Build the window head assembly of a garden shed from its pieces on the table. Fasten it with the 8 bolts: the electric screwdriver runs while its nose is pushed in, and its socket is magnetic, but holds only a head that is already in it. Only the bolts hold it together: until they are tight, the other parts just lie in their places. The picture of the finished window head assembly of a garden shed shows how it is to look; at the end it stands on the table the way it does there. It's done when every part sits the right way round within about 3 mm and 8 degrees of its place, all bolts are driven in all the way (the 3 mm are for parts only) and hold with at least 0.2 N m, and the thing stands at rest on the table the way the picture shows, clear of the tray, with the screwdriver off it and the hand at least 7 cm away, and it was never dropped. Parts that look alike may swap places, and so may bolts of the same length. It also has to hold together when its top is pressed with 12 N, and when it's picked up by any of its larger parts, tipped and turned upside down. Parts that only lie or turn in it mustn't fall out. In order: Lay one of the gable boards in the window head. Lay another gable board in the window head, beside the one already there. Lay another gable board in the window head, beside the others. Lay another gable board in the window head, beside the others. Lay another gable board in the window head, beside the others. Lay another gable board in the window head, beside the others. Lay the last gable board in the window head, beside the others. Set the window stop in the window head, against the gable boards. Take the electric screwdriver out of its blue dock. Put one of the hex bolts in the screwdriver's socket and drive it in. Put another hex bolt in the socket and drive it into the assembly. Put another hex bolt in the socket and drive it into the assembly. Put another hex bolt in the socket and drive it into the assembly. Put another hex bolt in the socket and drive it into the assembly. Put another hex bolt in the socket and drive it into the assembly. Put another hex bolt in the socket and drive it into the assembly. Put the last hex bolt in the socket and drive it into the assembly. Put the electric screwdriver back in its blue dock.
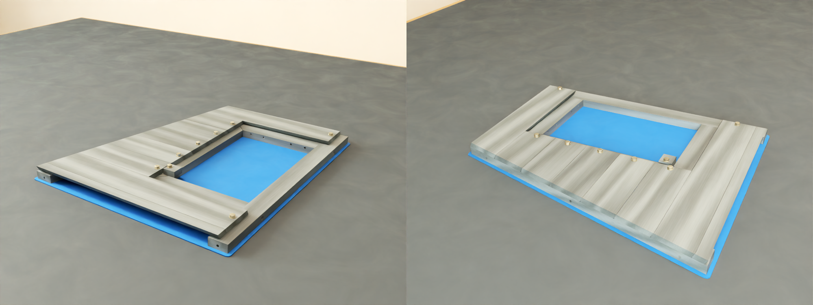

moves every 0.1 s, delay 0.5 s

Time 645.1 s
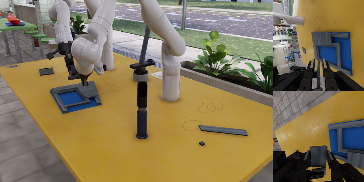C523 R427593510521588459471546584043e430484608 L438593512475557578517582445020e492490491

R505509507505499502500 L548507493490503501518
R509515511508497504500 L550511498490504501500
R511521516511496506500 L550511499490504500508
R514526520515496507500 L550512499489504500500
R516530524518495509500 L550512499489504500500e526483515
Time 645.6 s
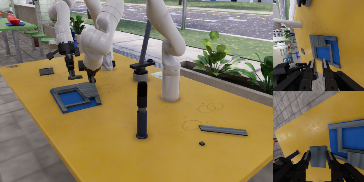C523 R427593510521589459471545584043e430484608 L454588500476564573515577438024e502484491

R518534527520494509500 L550513499489504499500
R519534527520494509500 L549512499489504499500
R516533525519494508500 L549511497489504499500
R514530521516495506500e525530477 L550510495490505499500
R509527515511497504500 L550511494490505499500
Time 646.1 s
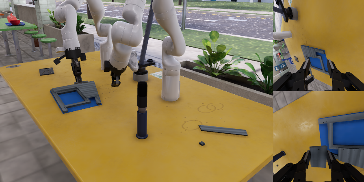C523 R434605519514597482461522589043e440489600 L481594498479576562509564424047e515474498

R506523508506498502500 L549512492489504498500
R503518503503499501500 L548512489489504498500
R501513501 L548511487489505498500
L547511484489505498500
L546511481490505498500
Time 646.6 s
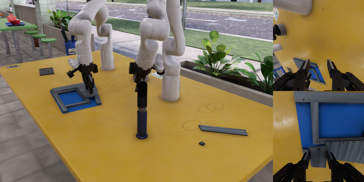C523 R442621531502599512452490587043e453503588 L507600497483586548503549413047e527468504

L546511479490505498500
L546512478490505498500
R500500500 L544512477490504498500
L544511476490504497500
L544511476490505497500
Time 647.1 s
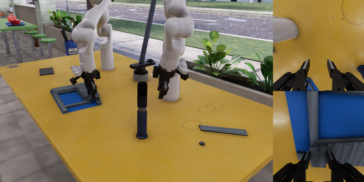C523 R443627532501599515451487586043e454507585 L533607489488594531496531405047e535466507

L544511476489505497500
L545512476490505497500
L544511476490504497500
L542511477490504497500
L537513480492504497500
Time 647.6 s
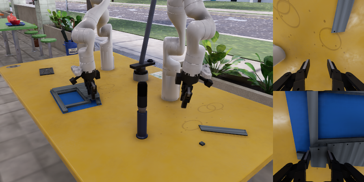C523 R443627532501599515451488586043e454507586 L557613477493599515488514402047e543467501

L526517486494503498500
L515520492496501499500
L506518496
L501512498
L499506500
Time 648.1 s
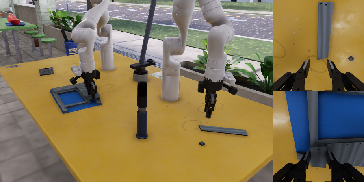C523 R443627532501599515451488586043e454507586 L580619464498600499480498402047e556471494

hold
hold
hold
hold
hold
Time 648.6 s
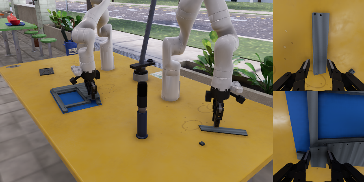C523 R443627532501599515451488586043e454507586 L584627462499600496479496402047e563475488

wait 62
R499501500502500501500
R499502501504500503500
R500503502505500503500
R500502500503500502500
R499502500502500502500
R500501501502500501500
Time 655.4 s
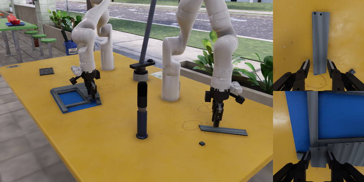C523 R443627532501599516451487586043e454507585 L583627462499600495479495402047e563475488

R501500500
R500500500501500501500
hold
R500501500501500501500
hold
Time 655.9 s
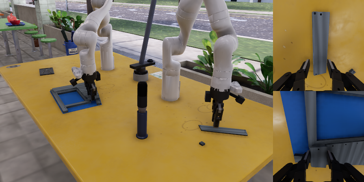C523 R442628532497598521452480585043e456512583 L583627462499600495479495402047e563475488

R500502500501500500500
R500501500501500500500
R500502501
R500502500501500501500
R500502500
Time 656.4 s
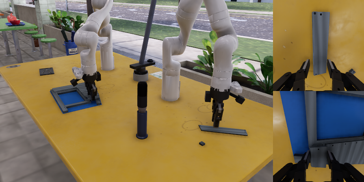C523 R442628532495597523452478585043e457513582 L583627462499600495479495402047e563475488

hold
R499502500
hold
R500501501500500500514
R500501501500500500503
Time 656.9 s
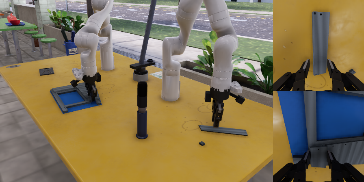C523 R443629532495597525453476585043e457515581 L583627462499600495479495402047e563475488

R500501500500500500508
R500500500
hold
R500500500499500499500
R500499499497500499500
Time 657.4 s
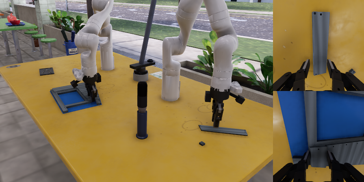C523 R442630532495597525453476585053e457515581 L583627462499600495479495402047e563475488

R500499500496500499500
R501498500496500499500
R501497500494500499500
R501495500490500499500
R501495500488499498500
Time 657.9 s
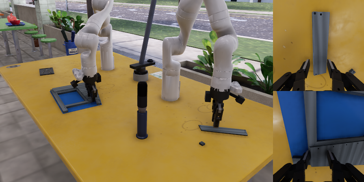C523 R442630532495597523453478585047e457514582 L583627462499600495479495402047e563475488

R501495499488499498500
R503497496491500498500
R506499491495500499500
R505503492
R503506495499500500500
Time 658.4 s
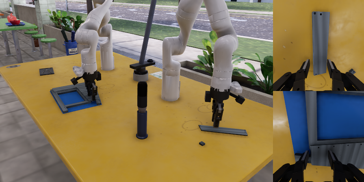C523 R443628532497600509452491587051e457503588 L583627462499600495479495402047e563475488

R500506498
hold
R500499500
R500494501
R499488501
